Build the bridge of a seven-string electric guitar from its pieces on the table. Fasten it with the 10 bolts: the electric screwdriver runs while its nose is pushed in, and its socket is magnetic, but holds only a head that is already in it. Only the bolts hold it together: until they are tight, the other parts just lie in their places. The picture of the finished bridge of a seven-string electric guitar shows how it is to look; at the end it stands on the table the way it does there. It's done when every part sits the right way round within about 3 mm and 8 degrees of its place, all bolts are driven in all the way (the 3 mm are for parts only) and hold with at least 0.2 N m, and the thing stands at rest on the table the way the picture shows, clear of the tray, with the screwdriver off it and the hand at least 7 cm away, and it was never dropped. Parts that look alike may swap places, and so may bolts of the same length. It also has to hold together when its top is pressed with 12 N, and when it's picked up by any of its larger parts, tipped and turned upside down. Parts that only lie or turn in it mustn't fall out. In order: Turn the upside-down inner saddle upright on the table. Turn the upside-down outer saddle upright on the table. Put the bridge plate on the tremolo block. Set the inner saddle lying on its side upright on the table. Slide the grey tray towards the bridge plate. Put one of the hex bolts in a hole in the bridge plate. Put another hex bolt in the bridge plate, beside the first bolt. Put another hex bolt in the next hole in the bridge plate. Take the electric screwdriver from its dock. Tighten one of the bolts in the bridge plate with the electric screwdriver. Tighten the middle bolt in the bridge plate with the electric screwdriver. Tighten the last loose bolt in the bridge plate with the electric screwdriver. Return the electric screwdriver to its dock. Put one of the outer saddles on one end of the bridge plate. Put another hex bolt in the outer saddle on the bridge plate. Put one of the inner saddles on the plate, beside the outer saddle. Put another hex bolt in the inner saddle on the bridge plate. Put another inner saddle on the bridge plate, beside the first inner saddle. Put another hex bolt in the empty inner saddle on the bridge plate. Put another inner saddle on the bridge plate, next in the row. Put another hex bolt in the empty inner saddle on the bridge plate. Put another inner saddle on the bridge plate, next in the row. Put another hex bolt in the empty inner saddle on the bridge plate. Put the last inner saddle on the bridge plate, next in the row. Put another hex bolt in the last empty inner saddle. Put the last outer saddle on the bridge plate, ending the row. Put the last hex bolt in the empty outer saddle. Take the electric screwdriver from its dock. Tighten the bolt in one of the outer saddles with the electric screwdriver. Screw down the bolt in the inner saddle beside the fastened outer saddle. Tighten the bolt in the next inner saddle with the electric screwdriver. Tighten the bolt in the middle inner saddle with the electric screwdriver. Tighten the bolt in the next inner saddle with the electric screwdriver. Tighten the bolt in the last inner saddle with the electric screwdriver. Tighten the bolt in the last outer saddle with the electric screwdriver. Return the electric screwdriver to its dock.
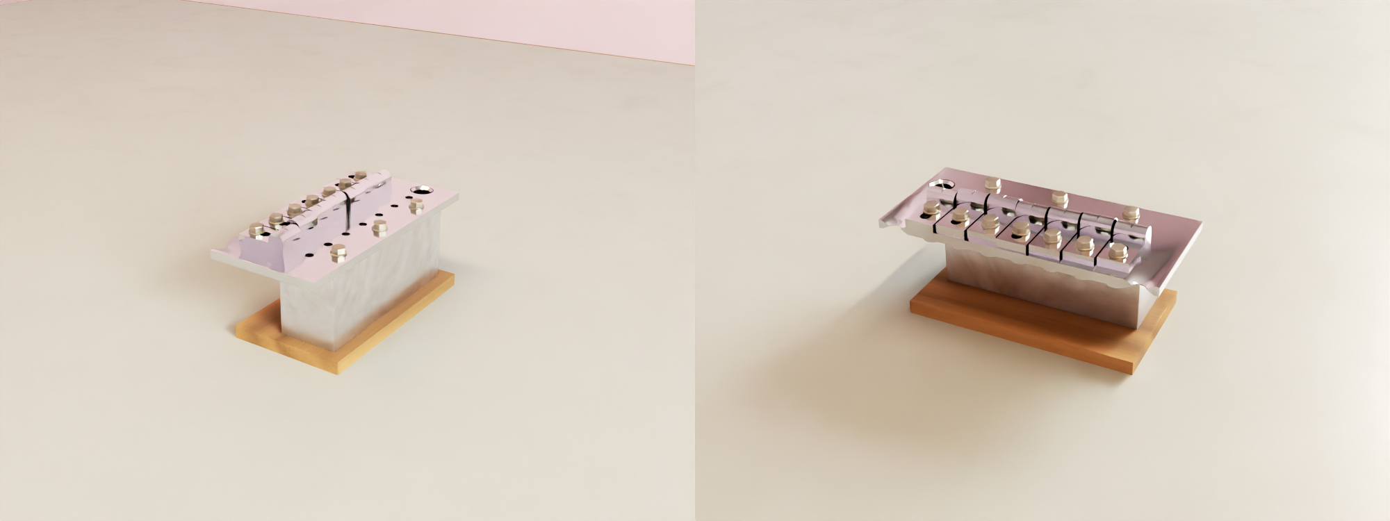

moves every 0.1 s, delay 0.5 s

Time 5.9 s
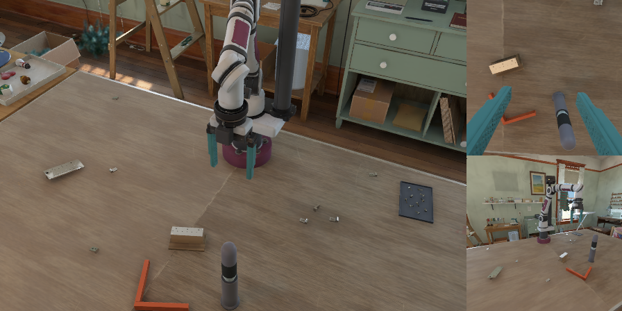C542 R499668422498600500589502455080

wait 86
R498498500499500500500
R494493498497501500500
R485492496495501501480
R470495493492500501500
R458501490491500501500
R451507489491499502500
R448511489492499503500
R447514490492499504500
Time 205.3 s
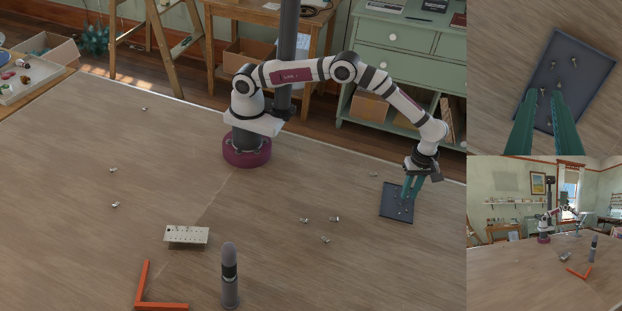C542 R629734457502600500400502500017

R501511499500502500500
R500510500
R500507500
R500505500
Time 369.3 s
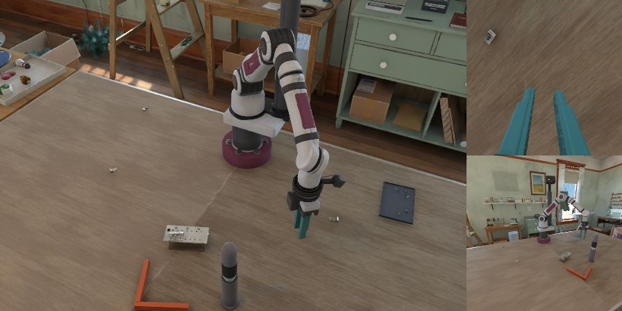C542 R547718416498600502523503403023

R553507521500495498500
R551508521500495498500
R549509522500495499500
R548511525499496499500
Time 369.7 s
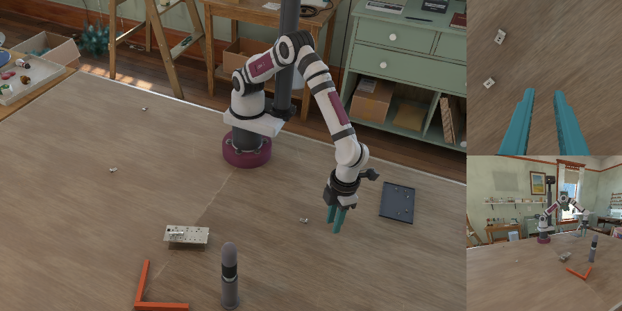C542 R569719422498600502530503405023

R547514528499496498500
R544517528500496498500
R540518527500496498500
R532518523500497498500
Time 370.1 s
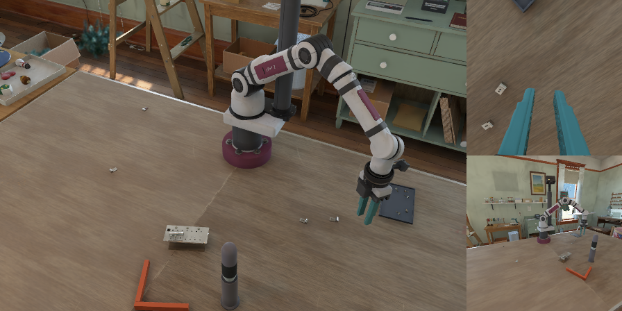C542 R589721429498600502537502407023

R525518519501498499500
R515516512501498500500
R507514506
R503509502
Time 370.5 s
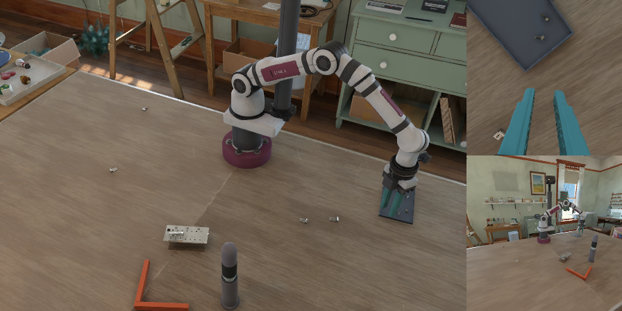C542 R611727442498600501543501410023

hold
hold
hold
hold
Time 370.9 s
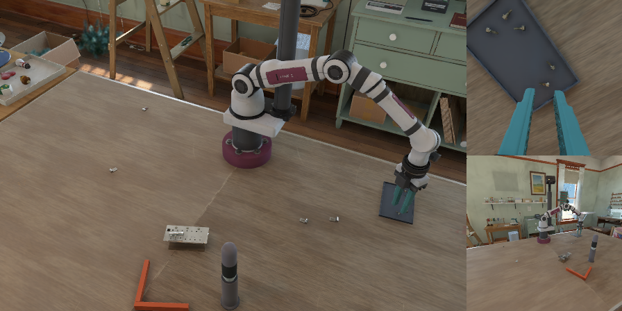C542 R622734449499600501546502411023

hold
hold
hold
hold
hold
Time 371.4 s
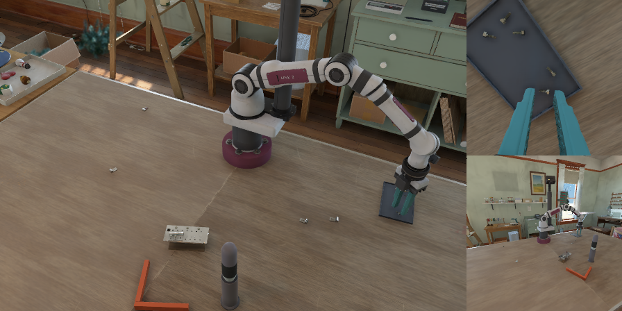C542 R623737450499600501547502412023

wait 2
R500500500500500500496
R500502500
R500504500
R500506500
R500508500
R500508500
R500506500
R500503500
R500502500500500500493
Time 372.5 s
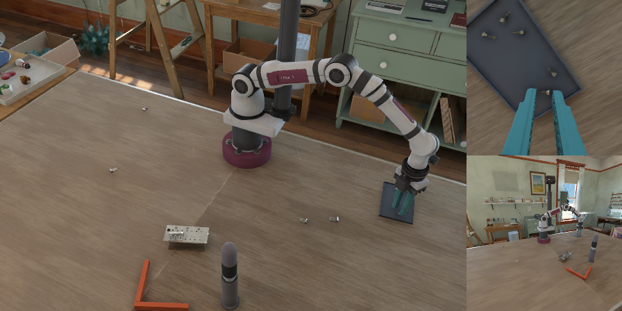C542 R623737450499600501547502412019

hold
hold
hold
hold
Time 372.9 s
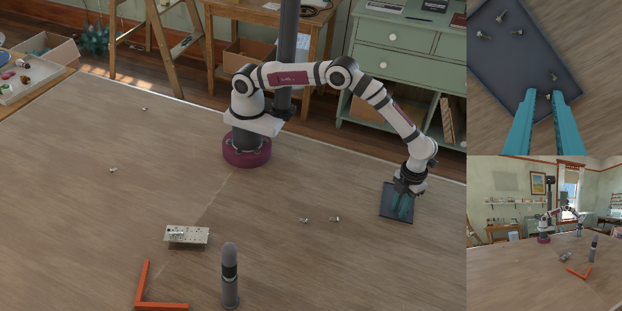C542 R623741450499600501547502412019

hold
hold
hold
hold
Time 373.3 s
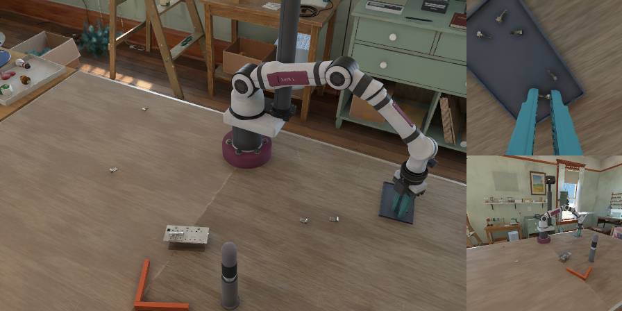C542 R623741450499600501547502412014

hold
R500501499
R500497500
R500491500500499500500
R499487500500493500500
R498488500500484500500
R499493500500475499500
R499497500500469500500
R498500500500467500500
R498502500500466500500
R498503500500467500500
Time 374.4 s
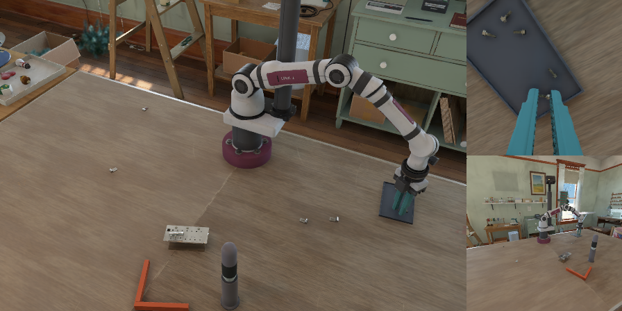C542 R623738450499600501551502414014

R498504501500469500500
R498506500500474501500
R498506500500480501500
R499507500500488500500
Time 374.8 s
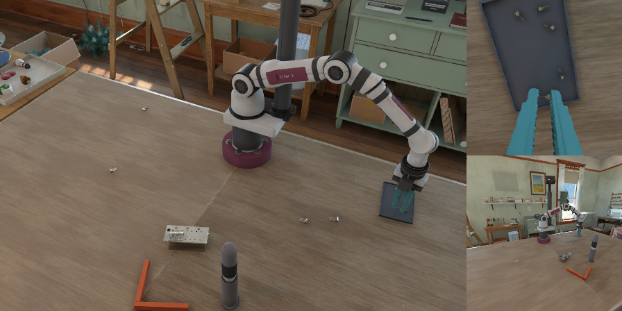C542 R621736451499600501582501443014

R499507500500495500500
R500506500
R500504500
hold
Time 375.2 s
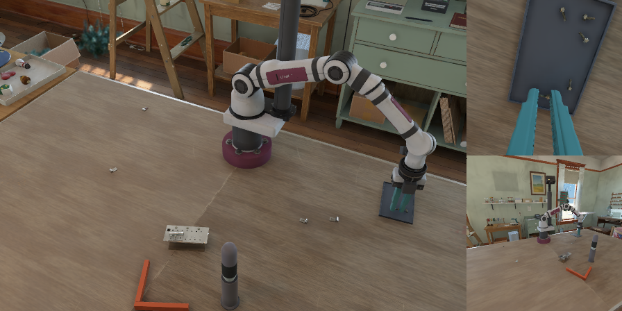C542 R619737452499600500598501481014

R500501500
hold
hold
hold
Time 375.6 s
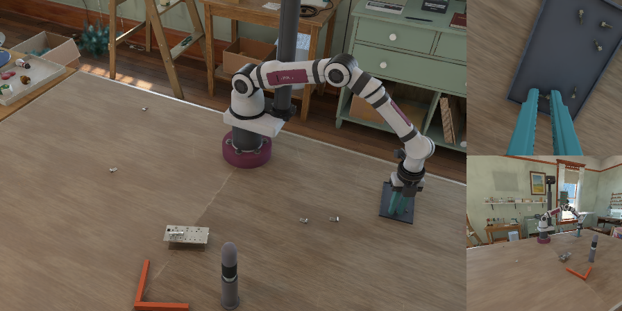C542 R619740452498600500600502497014

R500501500500500500505
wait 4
R500496500
R500490500
R501485500500505500500
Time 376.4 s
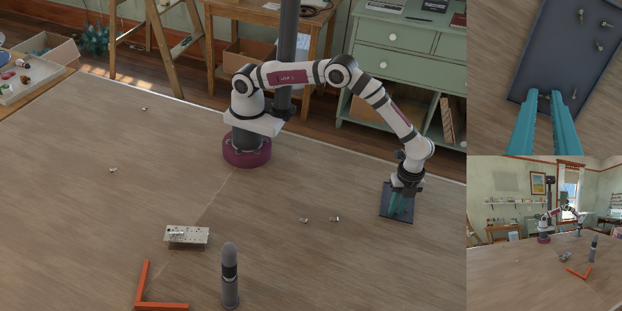C542 R619741452498600500600502497019

R501483500500513500500
R502485500499522499500
R502492500500530499503
R503497500500534500500
R503499500500535500500
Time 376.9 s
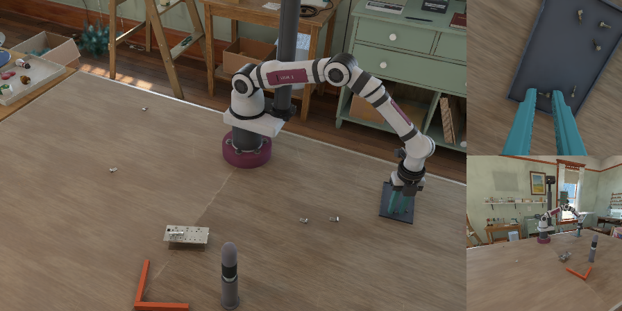C542 R619739452498600500600502497019

R503499500500535500495
R502500500501535500500
R502501500501535500500
R502501499500534499500
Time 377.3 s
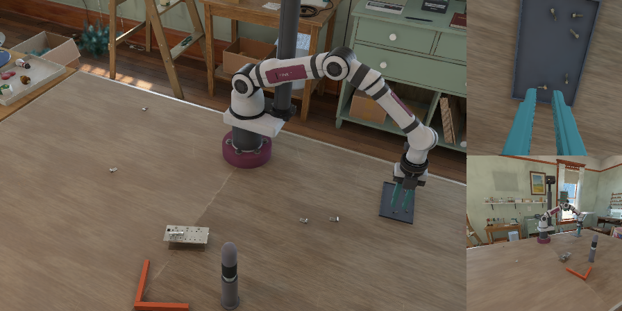C542 R620733452499600499596501472019

R501501500500533500500
R501501500500532500500
R501502500500528500500
R501503500500522500500
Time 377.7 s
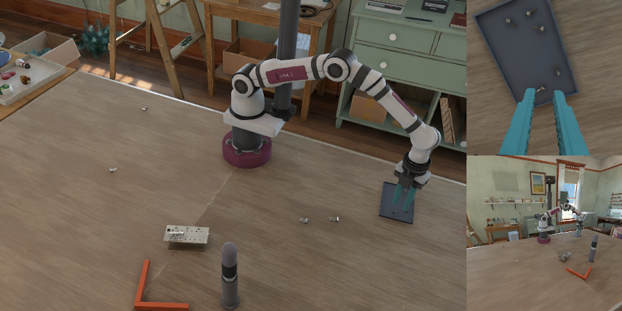C542 R622733451499600501564501423020

R501504500500516500500
R500504500500509500500
R500503500500504500500
R500501500500502500500
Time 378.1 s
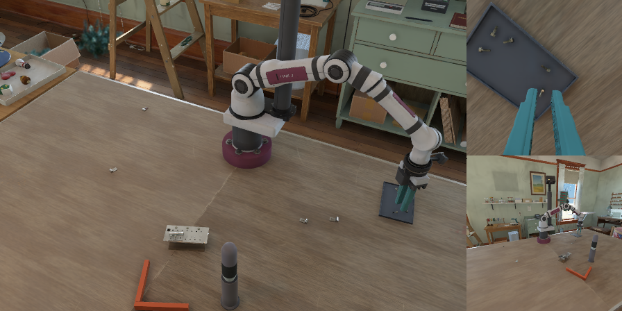C542 R623733450500600502519502402017

hold
R500500500
hold
hold
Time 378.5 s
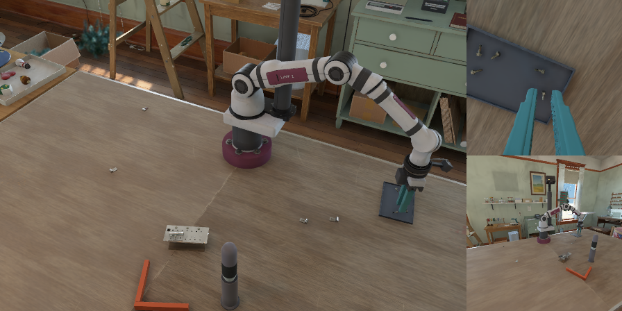C542 R624735449500600502494502400017

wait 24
R500501500500500500497
R500505500500499500500
R500509500500499500507
R499512500
R499512500
R500509500
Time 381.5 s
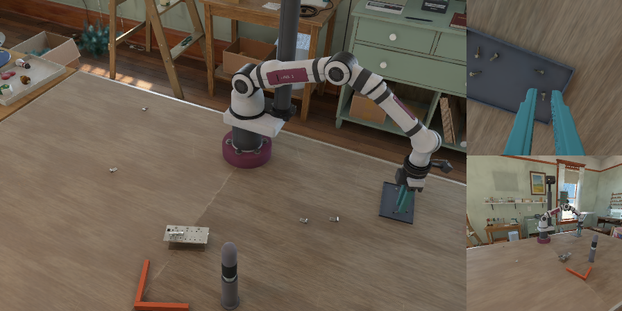C542 R624735449500600502492502400017

R500505500
R500502500
R500502500500500500486
hold
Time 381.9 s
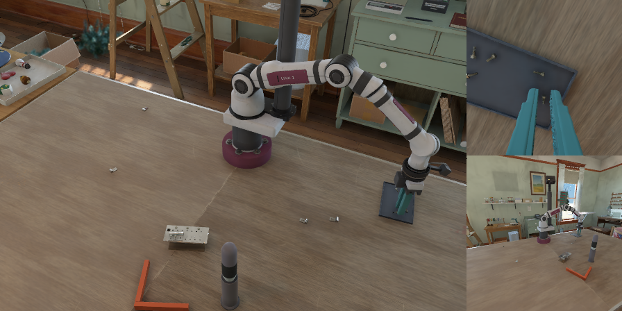C542 R624738449500600502493502400014

hold
hold
hold
hold
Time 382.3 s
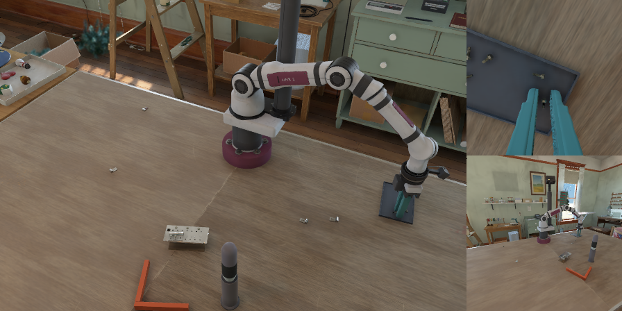C542 R623741449500600502493502400014

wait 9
R500497500
R500489500
R493478494499497501500
R483471486498492503500
R470473480498484506500
R457479475497475510500
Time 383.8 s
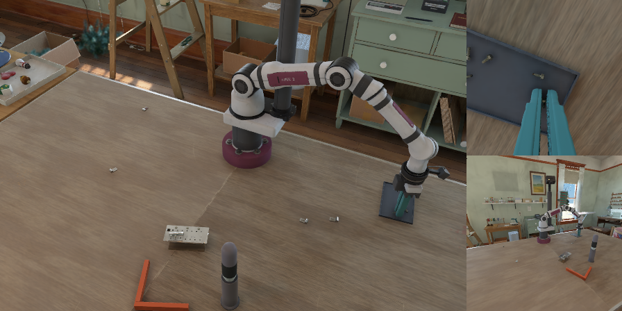C542 R623741449500600502493502400006

R450484473498470514500
R448488473500467516500
R448490474502466518500
R450492476504467519500
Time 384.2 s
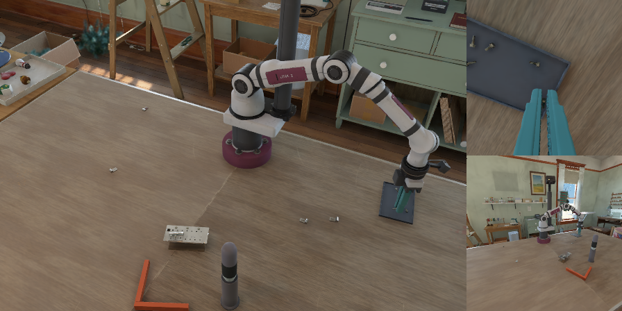C542 R621734447500600501497501400006

R449494477506468520500
R447495479508468520500
R447495481511469520500
R447494483513471521500
